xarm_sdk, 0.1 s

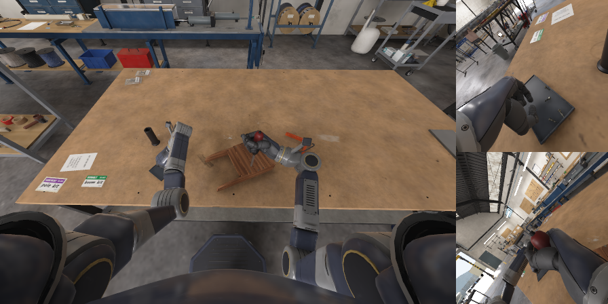R 428 -41 282, -23 97 3, 97 23 7, 0, tips 35 65 102, 20 39 67, 5 37 67, -10 32 63, -22 31 60. L 506 306 20, 8 7 -99, 59 -80 -1, 0, tips 17 -36 106, 18 -58 108, 7 -43 74, -10 -40 66, -22 -39 59. Base. Head 0 55. Camera 105 0 698, 57 0 -82, 0 -100 0
right.set_servo_cartesian([428.0, -40.6, 282.3, 67.5, -86.0, -144.2])
right.set_gripper_position(0)
right.move_thumb(34.5, 65.4, 101.8)
right.move_index(19.7, 38.8, 67.4)
right.move_middle(5.3, 37.1, 67.4)
right.move_ring(-9.6, 32.4, 63.3)
right.move_little(-21.7, 31.3, 60.3)
left.set_servo_cartesian([506.0, 305.8, 19.7, -179.6, -6.0, 36.4])
left.set_gripper_position(0)
left.move_thumb(17.4, -36.0, 105.9)
left.move_index(18.2, -58.5, 108.2)
left.move_middle(6.5, -43.5, 74.1)
left.move_ring(-9.9, -40.1, 65.9)
left.move_little(-21.6, -39.2, 59.0)
base.move(0.0, 0.0, 0.0)
head.move(-0.1, 54.9)

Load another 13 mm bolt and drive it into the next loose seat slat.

right.set_servo_cartesian([428.3, -40.4, 282.5, 72.2, -86.0, -149.0])
right.move_thumb(33.6, 68.5, 99.8)
right.move_index(21.0, 45.7, 56.4)
right.move_middle(5.4, 43.1, 58.4)
right.move_ring(-9.6, 41.4, 55.3)
right.move_little(-21.5, 40.3, 48.3)
left.set_servo_cartesian([518.9, 315.9, 12.6, -179.5, -6.0, 39.2])
left.move_thumb(17.4, -36.3, 105.9)
left.move_index(18.1, -58.3, 108.2)
left.move_middle(6.5, -43.5, 73.9)
left.move_ring(-9.9, -40.0, 65.8)
left.move_little(-21.4, -39.2, 58.3)
